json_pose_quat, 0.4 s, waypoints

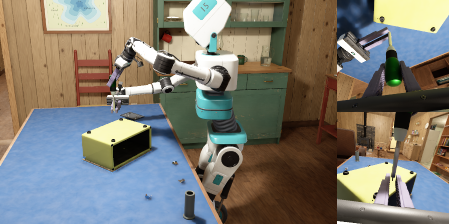R 600 61 205, 0 99 -13, 100 0 0, 15. L 608 70 365, 52 -15 -84, 26 96 0, 38. Base. Camera 288 1880 829, 0 -95 -33, -100 -1 1
{"right": {"position": [0.600, 0.061, 0.205], "rotation": [0.468, -0.532, -0.530, -0.466], "gripper": 0.015}, "left": {"position": [0.608, 0.070, 0.365], "rotation": [0.280, 0.128, 0.951, -0.039], "gripper": 0.038}, "base": [0.000, 0.000, 0.000]}

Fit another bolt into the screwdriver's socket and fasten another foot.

{"right": {"position": [0.599, 0.039, 0.207], "rotation": [0.463, -0.533, -0.534, -0.464]}, "left": {"position": [0.610, 0.073, 0.368], "rotation": [0.281, 0.128, 0.950, -0.039], "gripper": 0.000}}
